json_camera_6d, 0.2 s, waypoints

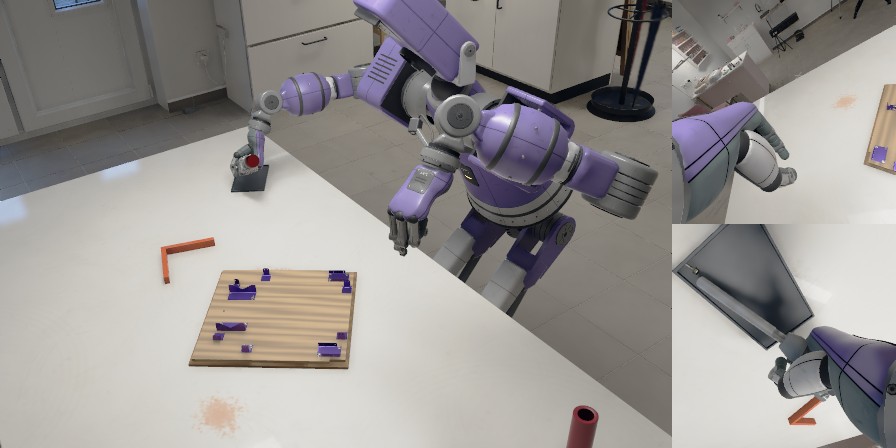R -298 -144 1921, -82 54 -19, 50 84 20, 0, tips 35 64 102, 21 41 64, 5 40 64, -10 38 58. L 121 34 1153, 6 84 55, 68 -43 59, 5, tips 15 -32 124, 15 -62 125, 7 -44 74, -10 -41 66. Base. Camera 983, -6 -84 -55
{"right": {"position": [-0.298, -0.144, 1.921], "rotation": [-0.267, -0.070, 0.961, 0.503, 0.840, 0.201], "gripper": 0.000, "thumb": [0.035, 0.064, 0.102], "index": [0.021, 0.041, 0.064], "middle": [0.005, 0.040, 0.064], "ring": [-0.010, 0.038, 0.058]}, "left": {"position": [0.121, 0.034, 1.153], "rotation": [-0.733, -0.336, 0.591, 0.677, -0.433, 0.594], "gripper": 0.005, "thumb": [0.015, -0.032, 0.124], "index": [0.015, -0.062, 0.125], "middle": [0.007, -0.044, 0.074], "ring": [-0.010, -0.041, 0.066]}, "base": [0.000, 0.000, 0.000]}

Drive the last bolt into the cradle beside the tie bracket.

{"right": {"position": [-0.300, -0.146, 1.921], "rotation": [-0.256, -0.060, 0.965, 0.506, 0.842, 0.187], "gripper": 0.000, "thumb": [0.034, 0.064, 0.102], "index": [0.021, 0.048, 0.058], "middle": [0.005, 0.047, 0.059], "ring": [-0.010, 0.039, 0.057]}, "left": {"position": [0.121, 0.034, 1.153], "rotation": [-0.733, -0.336, 0.591, 0.677, -0.433, 0.594], "gripper": 0.005, "thumb": [0.015, -0.032, 0.124], "index": [0.015, -0.062, 0.125], "middle": [0.007, -0.044, 0.074], "ring": [-0.010, -0.041, 0.066]}, "base": [0.000, 0.000, 0.000]}
